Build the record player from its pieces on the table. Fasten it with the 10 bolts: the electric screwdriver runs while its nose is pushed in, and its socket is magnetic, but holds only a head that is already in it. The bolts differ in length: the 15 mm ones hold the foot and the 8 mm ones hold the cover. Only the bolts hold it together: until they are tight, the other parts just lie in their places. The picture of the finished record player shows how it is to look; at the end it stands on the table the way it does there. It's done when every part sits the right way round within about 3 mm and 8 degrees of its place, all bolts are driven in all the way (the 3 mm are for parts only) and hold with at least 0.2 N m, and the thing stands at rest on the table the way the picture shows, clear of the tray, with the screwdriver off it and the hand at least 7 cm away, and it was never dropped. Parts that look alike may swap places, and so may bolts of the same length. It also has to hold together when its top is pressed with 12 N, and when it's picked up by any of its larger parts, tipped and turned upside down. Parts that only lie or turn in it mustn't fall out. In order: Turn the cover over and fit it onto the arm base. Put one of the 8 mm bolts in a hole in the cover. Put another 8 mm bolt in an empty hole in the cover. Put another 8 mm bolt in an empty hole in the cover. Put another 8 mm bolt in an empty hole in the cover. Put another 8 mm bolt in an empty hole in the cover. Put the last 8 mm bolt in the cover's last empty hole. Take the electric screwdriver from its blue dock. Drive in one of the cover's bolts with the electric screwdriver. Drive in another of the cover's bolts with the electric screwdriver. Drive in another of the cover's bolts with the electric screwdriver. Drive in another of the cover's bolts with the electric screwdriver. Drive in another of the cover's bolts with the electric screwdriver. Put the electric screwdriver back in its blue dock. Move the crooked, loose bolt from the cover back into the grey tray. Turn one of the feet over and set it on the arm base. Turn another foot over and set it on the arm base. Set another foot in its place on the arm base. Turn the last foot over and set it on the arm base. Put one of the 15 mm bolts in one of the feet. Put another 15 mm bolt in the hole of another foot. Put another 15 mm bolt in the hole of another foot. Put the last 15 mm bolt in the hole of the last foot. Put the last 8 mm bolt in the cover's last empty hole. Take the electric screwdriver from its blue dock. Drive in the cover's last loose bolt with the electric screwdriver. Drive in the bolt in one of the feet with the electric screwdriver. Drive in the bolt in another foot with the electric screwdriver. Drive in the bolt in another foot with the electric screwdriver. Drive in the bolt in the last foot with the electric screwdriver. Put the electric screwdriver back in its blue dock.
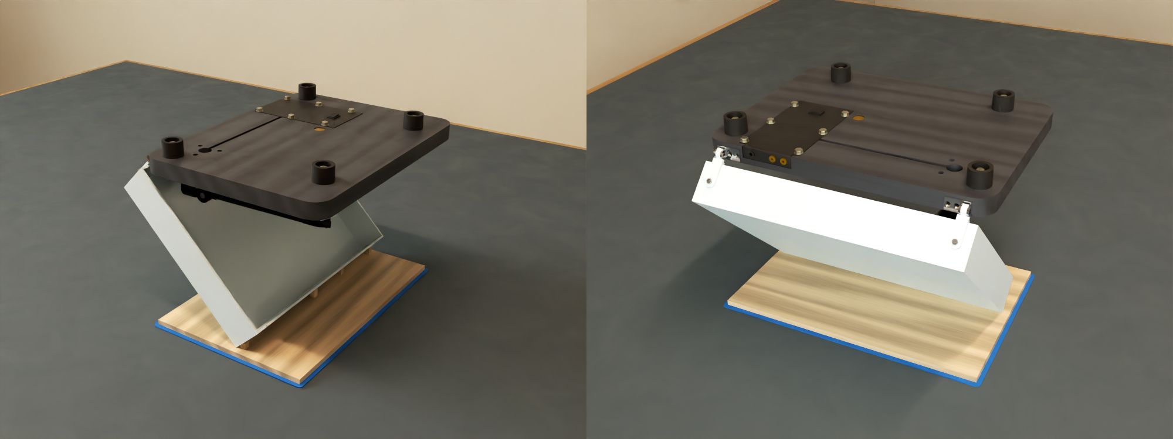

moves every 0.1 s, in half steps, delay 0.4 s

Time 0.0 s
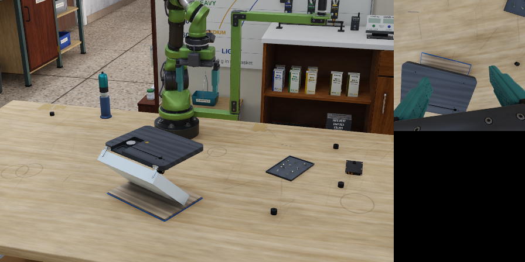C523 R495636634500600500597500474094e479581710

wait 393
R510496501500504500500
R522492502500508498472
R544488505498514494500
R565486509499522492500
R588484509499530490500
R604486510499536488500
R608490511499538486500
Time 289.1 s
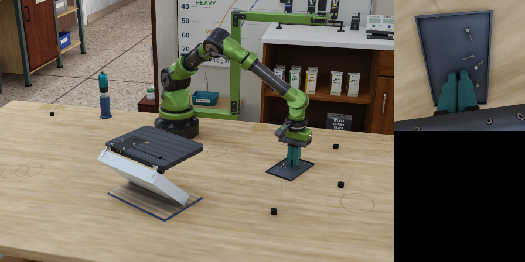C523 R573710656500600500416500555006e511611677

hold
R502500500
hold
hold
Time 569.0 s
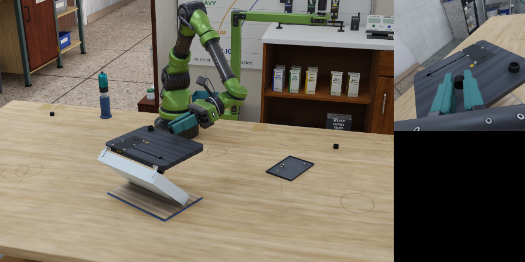C523 R474660618415527454455508589017e491590692

R498506500
R500502500500500500515
R500502500500500500509
hold
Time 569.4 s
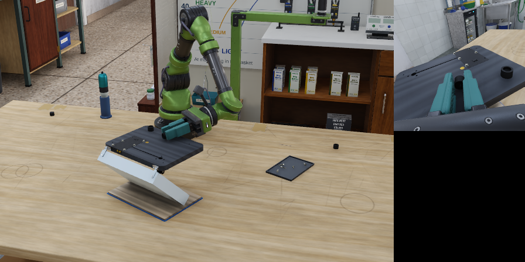C523 R470665620413519454453500589017e492593688

hold
hold
hold
hold
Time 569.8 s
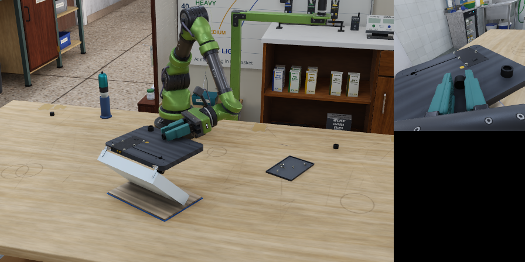C523 R470665620413519454454500589028e493594687

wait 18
R500500500502500496500
R498500498505500490500
R498500498510500481500
R498498500514500473500
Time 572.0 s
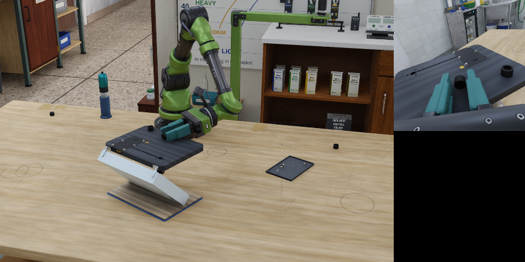C523 R470665620413519454453500589026e493594687

R496498500519500463500
R496500498524500456500
R496500498526500450500
R498500498528500448500
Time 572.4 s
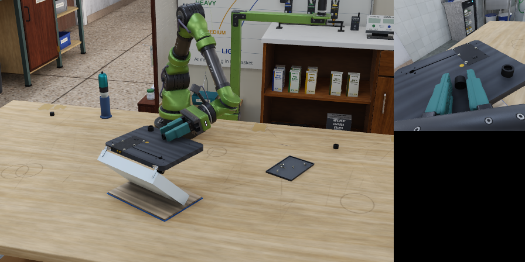C523 R470665620416530456454500589026e490592689

R498500498526500448500
R498504498526500448500
R498506498526500448500
R500506500526500448500
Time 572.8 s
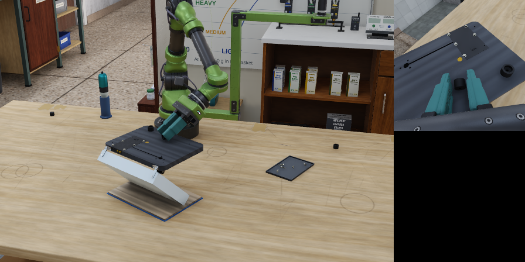C523 R469665620431564464454500589026e481586697

R500508500526500450500
R502510500526498454500
R502508500521498460500
R500508500516500469500
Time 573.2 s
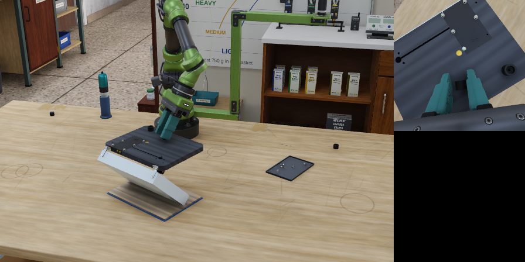C523 R468666619462590480454500589026e474584701

R500506502510500481500
R502504502505500488500
R500502500
R498502500502500500473
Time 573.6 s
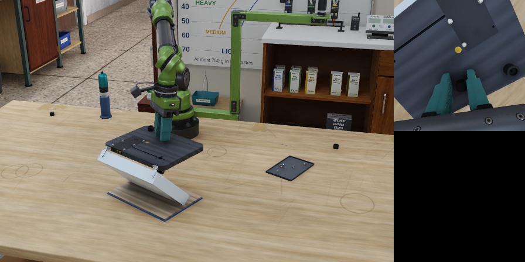C523 R468667619493600496454500589026e466587696

hold
hold
hold
hold
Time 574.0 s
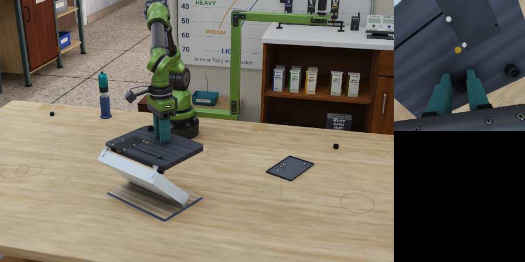C523 R468668619500600500454501589026e464588694

hold
hold
hold
hold
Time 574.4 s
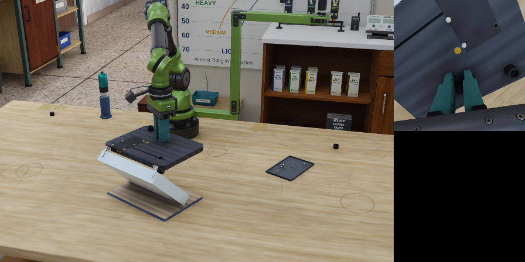C523 R468668619500600500453500588018e464588694

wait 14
R502498500
R502492500498500502500
R504484498496500506500
R506476496491500517500
R510472495486500529500
R517474491481502541500
R521478488476502550500
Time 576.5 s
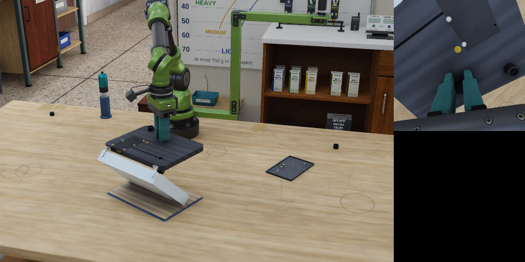C523 R469667619499600499453500588017e464588694

R523482488471500556500
R525486488471500558500
R527490488471502558500
R529492488469502558500
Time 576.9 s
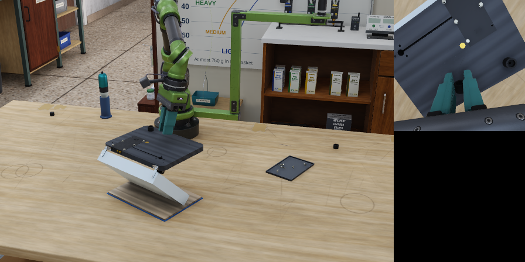C523 R471661618475596488454499589017e470586698

R531492488469500558500
R533492489469500558500
R533496491469500558500
R535502493471500556500
